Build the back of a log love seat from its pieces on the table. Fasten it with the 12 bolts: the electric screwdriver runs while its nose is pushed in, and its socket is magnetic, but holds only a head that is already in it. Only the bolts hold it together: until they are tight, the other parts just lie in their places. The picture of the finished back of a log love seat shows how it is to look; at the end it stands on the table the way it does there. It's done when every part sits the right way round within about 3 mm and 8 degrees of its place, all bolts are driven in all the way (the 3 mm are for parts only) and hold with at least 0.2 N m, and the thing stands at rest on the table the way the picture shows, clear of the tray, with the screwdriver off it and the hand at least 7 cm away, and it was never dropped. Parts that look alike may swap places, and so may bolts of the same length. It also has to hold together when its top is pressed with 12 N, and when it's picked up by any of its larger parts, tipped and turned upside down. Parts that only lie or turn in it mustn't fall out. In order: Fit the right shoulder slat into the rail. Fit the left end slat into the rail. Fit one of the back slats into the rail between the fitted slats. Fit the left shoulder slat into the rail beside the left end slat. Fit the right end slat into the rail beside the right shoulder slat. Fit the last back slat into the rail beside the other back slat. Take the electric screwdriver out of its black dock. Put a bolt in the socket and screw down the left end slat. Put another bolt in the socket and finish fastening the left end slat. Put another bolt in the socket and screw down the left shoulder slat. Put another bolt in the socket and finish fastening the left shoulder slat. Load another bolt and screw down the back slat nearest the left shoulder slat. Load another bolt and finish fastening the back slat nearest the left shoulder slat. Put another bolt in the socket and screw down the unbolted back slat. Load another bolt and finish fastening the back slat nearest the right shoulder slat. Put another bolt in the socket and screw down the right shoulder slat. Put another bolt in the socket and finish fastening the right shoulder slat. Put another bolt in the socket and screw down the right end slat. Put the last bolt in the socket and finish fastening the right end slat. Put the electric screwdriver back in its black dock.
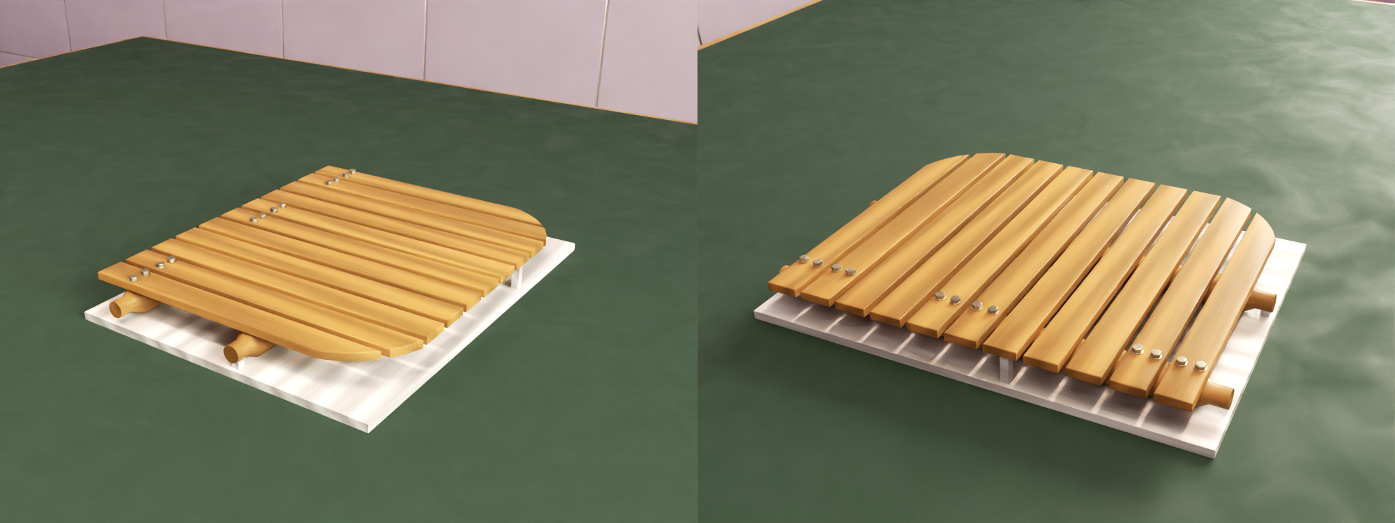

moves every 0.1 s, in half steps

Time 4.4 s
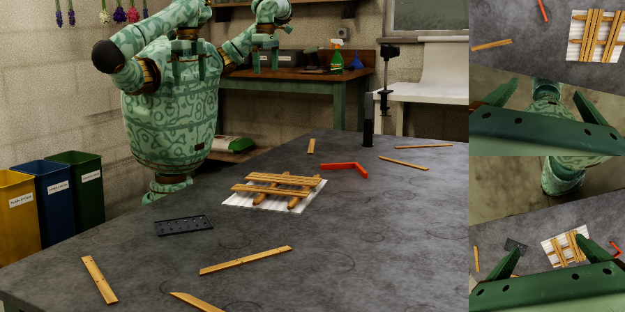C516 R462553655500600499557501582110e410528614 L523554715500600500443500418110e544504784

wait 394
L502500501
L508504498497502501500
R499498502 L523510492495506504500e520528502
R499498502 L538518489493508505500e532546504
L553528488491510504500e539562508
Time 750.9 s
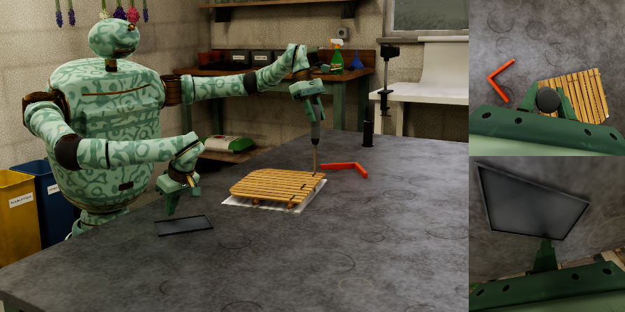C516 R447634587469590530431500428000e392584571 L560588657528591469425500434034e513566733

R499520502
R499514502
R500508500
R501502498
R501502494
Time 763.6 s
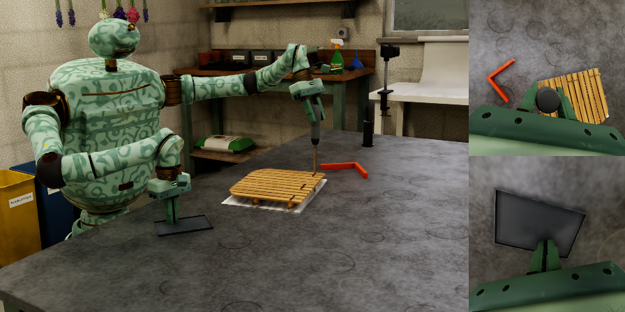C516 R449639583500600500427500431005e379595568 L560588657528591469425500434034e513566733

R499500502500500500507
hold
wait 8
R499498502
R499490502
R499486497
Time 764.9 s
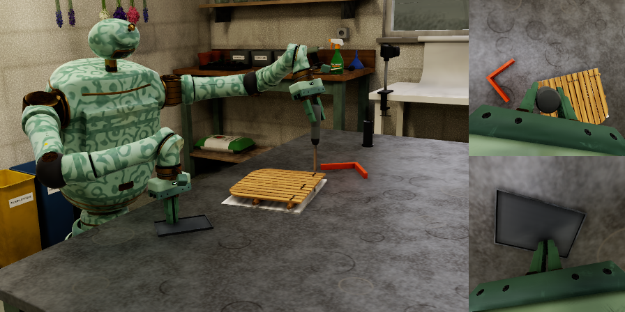C516 R449639583500600500427500431006e379594568 L560588657528591469425500434034e513566733

R501486489
R502494485
R501504487
R499510493500502500508
R501508498
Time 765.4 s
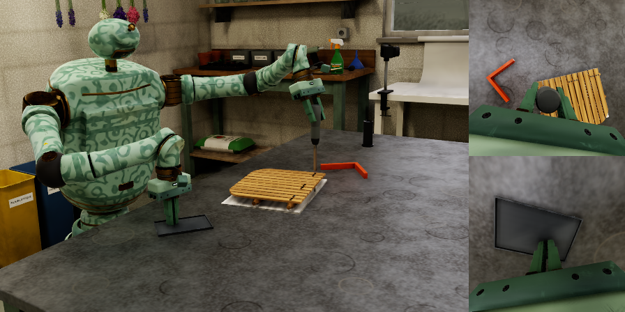C516 R450639581500600501427500432006e379594568 L560588657528591469425500434034e513566733

R499504502498500499514
R499502502498500499504
R497500501500500500500
hold
hold
hold
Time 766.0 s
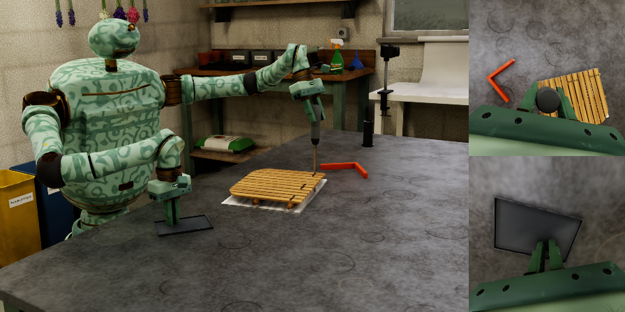C516 R450639581500600500427500432010e379594568 L560588657528591469425500434034e513566733

R500500500500500500503
hold
R499496502
R499490502
R497478501500498500500
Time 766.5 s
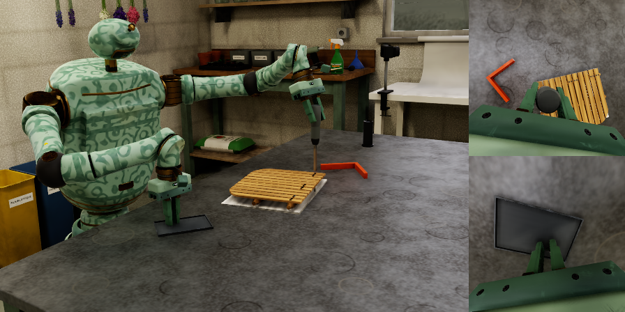C516 R450638581500600501427500432013e379594568 L560588657528591469425500434034e513566733

R497466501500494500500
R495466502500482500503
R492478502500466500500e497502501
R489492503500446500494
R486498504500426500500
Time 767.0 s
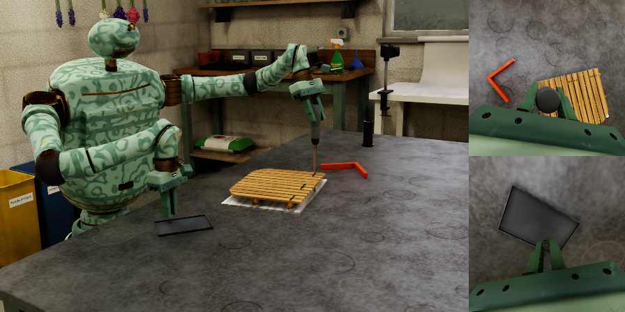C516 R448633581500600501451500413009e379592567 L560588657528591469425500434034e513566733

R485500503500420500500
R485500503500424500500
R488500505500438500500
R492498502500458500500
R495498502500478500500
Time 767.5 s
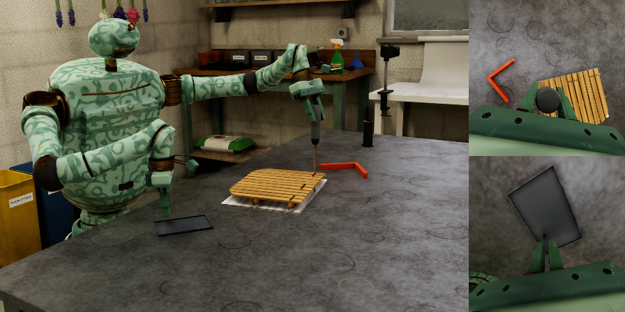C516 R445633582500600500504500400009e377596568 L560588657528591469425500434034e513566733

R497498501
R499498502500498500500
hold
hold
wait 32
R499498502501506503500
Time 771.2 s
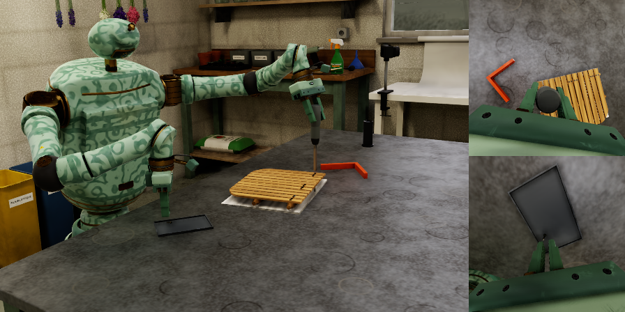C516 R445633582499600501505501400009e377596568 L560588657528591469425500434034e513566733

R498498503505514507503
R497498505508532518503
R498496508511548529503
R500494509511558538496
R499494511510560540500
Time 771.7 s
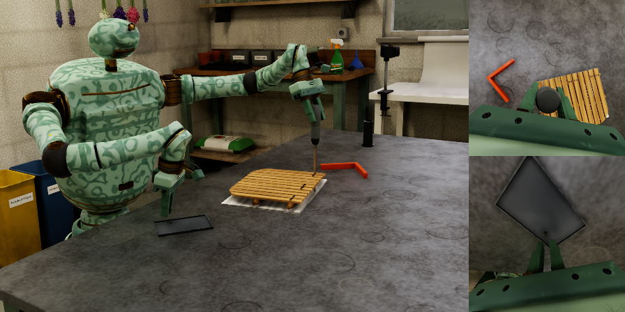C516 R445633583479597513468505405007e384587568 L560588657528591469425500434034e513566733

R498496508505548532500
R498496503501532523500
R497496501500516512500
R499496502500506504500
hold
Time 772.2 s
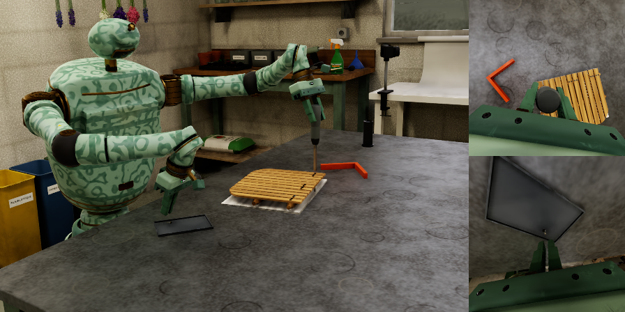C516 R445632584468593519448500414007e391581570 L560588657528591469425500434034e513566733

hold
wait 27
R497500501
R499506502500498500500
R499514502500496500500
R499522502500494500500
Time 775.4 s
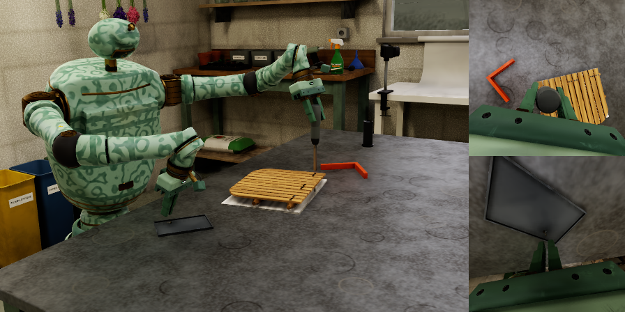C516 R445633584467593519450500413007e391582570 L560588657528591469425500434034e513566733

R499524502
R499520502
R497514501
R498508499
R498504499
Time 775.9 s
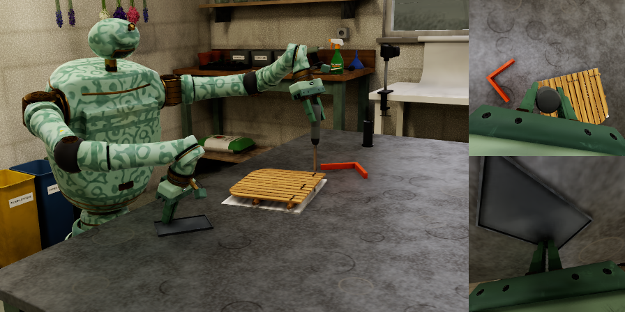C516 R445638584467593518451500413007e391585571 L560588657528591469425500434034e513566733

hold
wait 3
R497502501500500500493
hold
hold
hold
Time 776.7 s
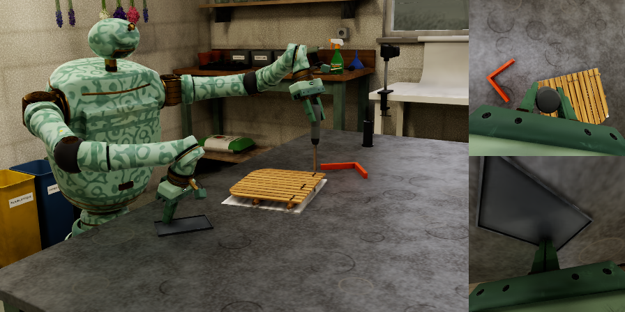C516 R445638584467593518451500413001e391585571 L560588657528591469425500434034e513566733

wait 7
R497498501
R498492499
R502486497
R505486491
R506494490
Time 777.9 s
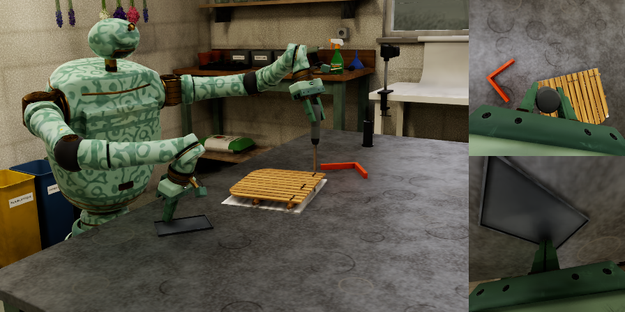C516 R445637584467593518451500413001e391584571 L560588657528591469425500434034e513566733

R504506493
R499512497500498500514
R498508499500500500505
R498502499498500499495
hold
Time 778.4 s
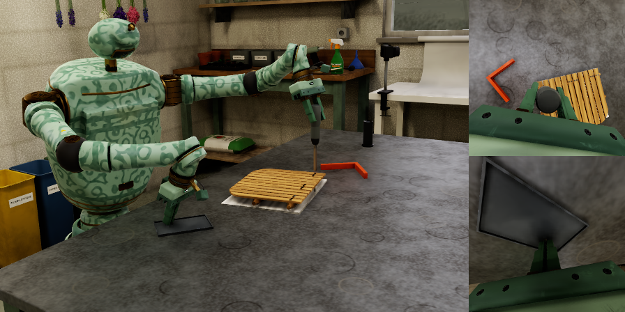C516 R446638582467592519451500413004e392585572 L560588657528591469425500434034e513566733

R499498502
R500496500
R500486500
R499470502501500498500
R499464502497500494500
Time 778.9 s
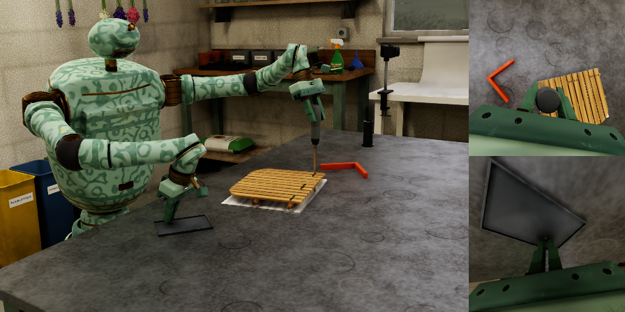C516 R446637582467593518452500412007e392583571 L560588657528591469425500434034e513566733

R499474502491500483500
R499490502486500472500e455522479
R497500501481500461500
R498502499478500462500
R500500500483500470500
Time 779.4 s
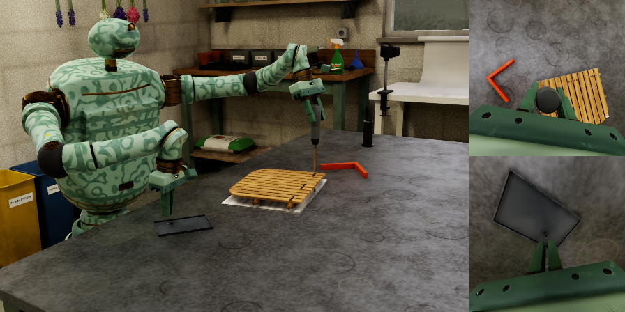C516 R446633582492600504452500412007e380588566 L560588657528591469425500434034e513566733

R499498502492500482500
hold
hold
R500500500500500500500
hold
hold
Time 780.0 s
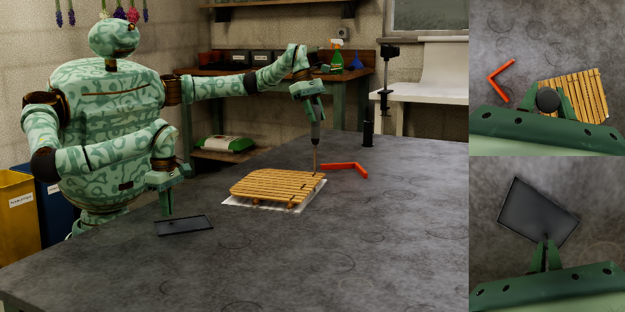C516 R446633582500600501452501412007e377590566 L560588657528591469425500434034e513566733

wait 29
R499504502
R499512502
R498520499500498500500
R497522498
R497522498500498500500
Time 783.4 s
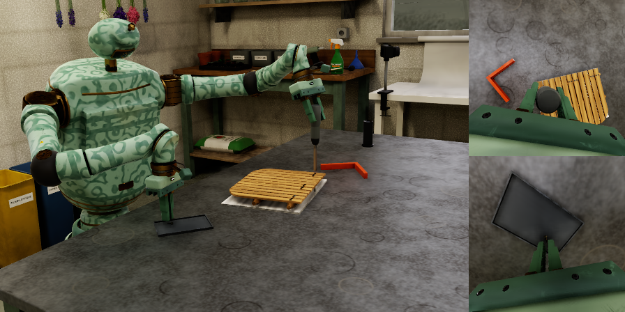C516 R446637582500600501453501412007e377593566 L560588657528591469425500434034e513566733

R497518498498498499503
R498510499498500499503
R499506502500500500500
R499502502500500500497
hold
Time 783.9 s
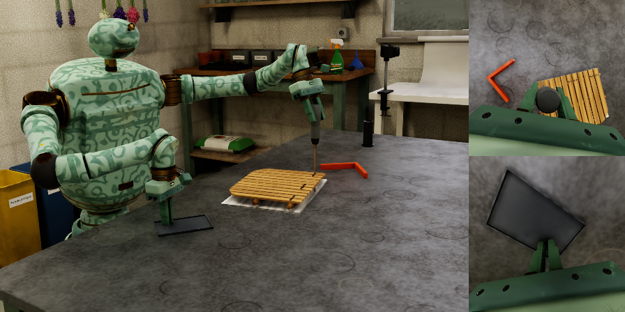C516 R446639582500600500453500412004e376595567 L560588657528591468425500434034e513566733

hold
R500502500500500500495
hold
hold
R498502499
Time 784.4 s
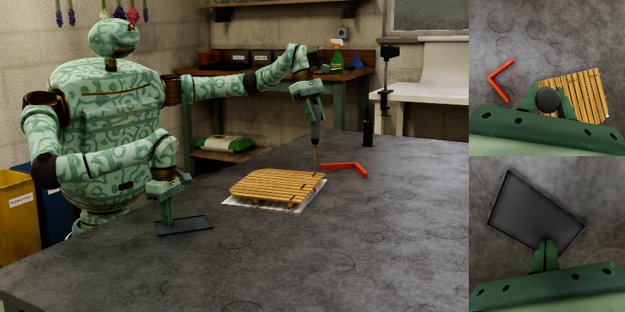C516 R446639582500600500453500412001e376595567 L560588657528591469425500434034e513566733

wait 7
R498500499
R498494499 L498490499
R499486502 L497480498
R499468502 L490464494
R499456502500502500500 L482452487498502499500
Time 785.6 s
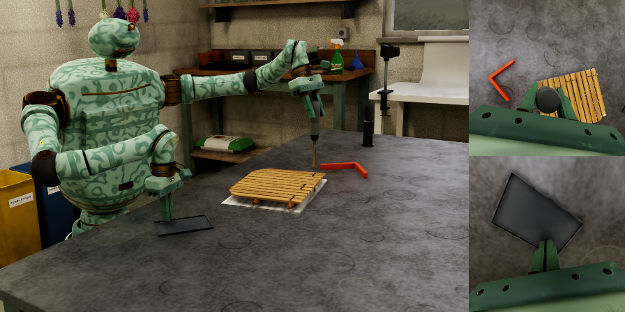C516 R446635582500600500453500412002e377593566 L559584656528591468425500434034e513565732

R502452501504510498500 L468452475498506499500
R505460503506522497500 L456462468500508500500
R510474506510536494500e502490497 L442472456502508501500
R516484509513550494500 L433476448500508500500
R518492513518562492500 L429478446500510500500
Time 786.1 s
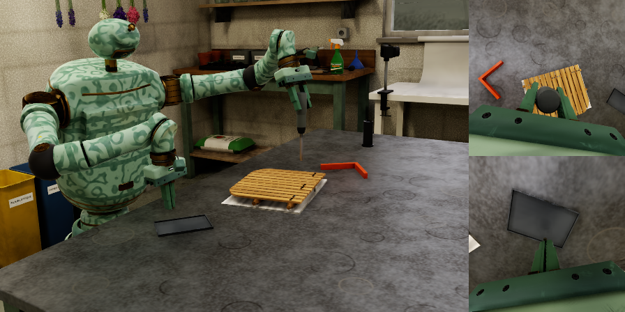C516 R449628583505600507429509430001e377588565 L546576645526591467420501439034e514560726

R522490515520570493500 L430476449500510500500
R522492515524574495500 L429476446500510500500
R523492513525574496500 L429476443500510500500
R523494513529574498500 L429478443499510502500
R523494513531574502500 L429478446499510502500
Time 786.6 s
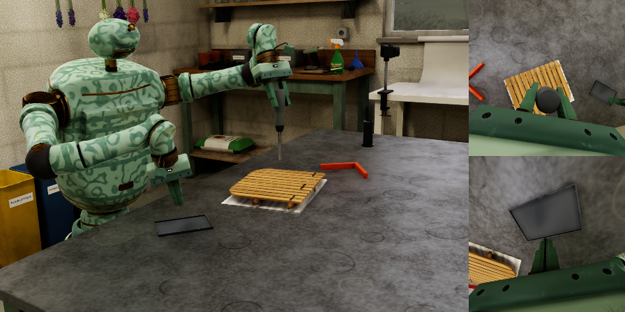C516 R455626587518596522402520493001e375587564 L528571631522591465415500447034e513555715

R522492515533572503500 L430478449500510500500
R522492515534570505500 L429478446500510500500
R522492515536570509500 L430478442498508499500
R524492514538568510500 L429476439498508499500
R524490514540566511500 L419478436500510500500
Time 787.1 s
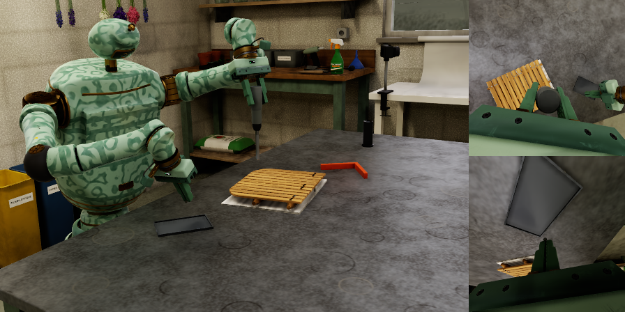C516 R462625590530588536418505557001e374588564 L510566616520591463411500454034e509549702

R523490513540566514500 L409480433500510500500
R521490512543564517500 L410484435498508499500
R520490514545562518500 L420486443498506499500e468486438
R520490514546562519500 L444490461
R523490513547560522500 L467492477
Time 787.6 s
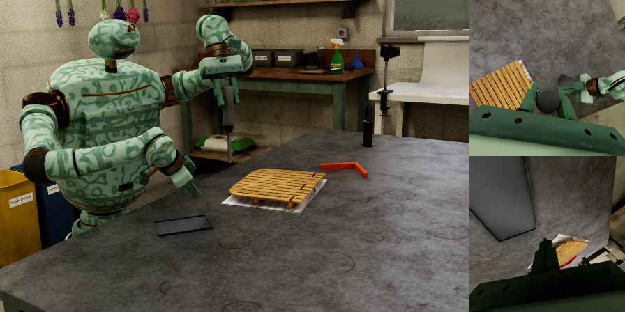C516 R468623593542577549464465586001e373590564 L491563601518591462409501458034e501544686

R524488511551556524500 L487494490
R523490513551554527500 L496496500
R523490513553552528500 L499498502
R523488513553550528500
R523488513554548531500
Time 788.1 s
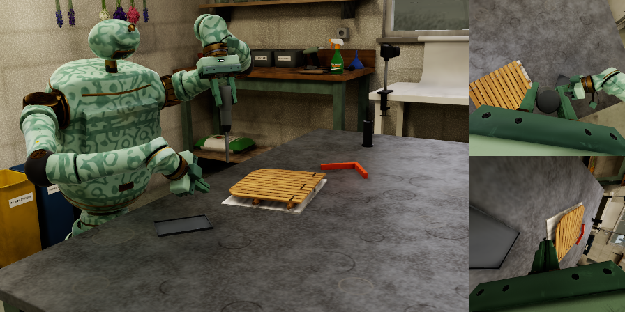C516 R474620596550562560516425564001e374591565 L490563601518591462409500458034e500543684

R521488512556546532500
R521490512557542533500
R521490512558540535500
R521490512560538536500
R521490512559536538500
